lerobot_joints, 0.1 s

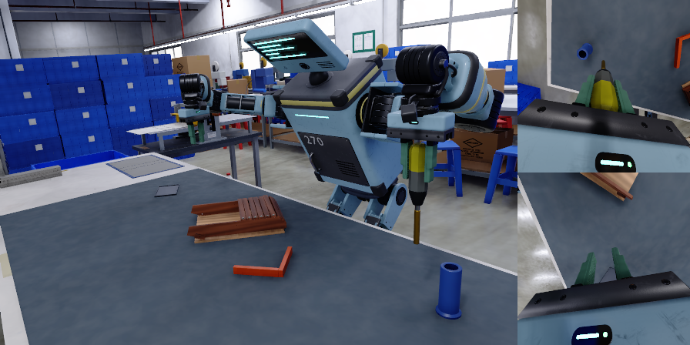R joints 129 54 -79 105 -79 107 -47, 487 -291 267, 0 -1 -100, 98 17 0, 30. L joints 138 76 -86 77 90 -113 7, 457 594 286, -1 0 -100, 10 -99 0, 33. Torso joints 369. Base. Camera 1129 1002 513, -56 -79 -27, -80 59 -8
{"right_j1.pos": 129.4, "right_j2.pos": 54.1, "right_j3.pos": -79.0, "right_j4.pos": 104.5, "right_j5.pos": -79.5, "right_j6.pos": 106.8, "right_j7.pos": -47.4, "right_grip.pos": 27, "left_j1.pos": 138.2, "left_j2.pos": 76.0, "left_j3.pos": -85.8, "left_j4.pos": 76.6, "left_j5.pos": 89.6, "left_j6.pos": -112.9, "left_j7.pos": 6.7, "left_grip.pos": 30, "t1.pos": 368.8, "forward.pos": 0.0, "left.pos": 0.0, "turn_left.pos": 0.0}

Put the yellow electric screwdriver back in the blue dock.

{"right_j1.pos": 129.3, "right_j2.pos": 54.1, "right_j3.pos": -79.0, "right_j4.pos": 104.5, "right_j5.pos": -79.5, "right_j6.pos": 106.7, "right_j7.pos": -47.5, "right_grip.pos": 27, "left_j1.pos": 141.8, "left_j2.pos": 75.1, "left_j3.pos": -88.7, "left_j4.pos": 67.2, "left_j5.pos": 86.2, "left_j6.pos": -113.0, "left_j7.pos": -2.7, "left_grip.pos": 1, "t1.pos": 369.2, "forward.pos": 0.0, "left.pos": 0.0, "turn_left.pos": 0.0}
